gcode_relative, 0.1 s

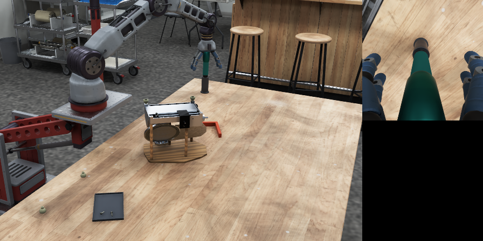R 598 664 150, 2 1 -100, 77 64 2, 126, tips 19 -74 147, 18 74 147, -18 74 147, -18 -74 146. Base. Camera 1390 -1491 825, -36 84 -40, 91 41 2

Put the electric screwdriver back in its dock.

G91 G1 X0.0 Y-0.1 Z13.9
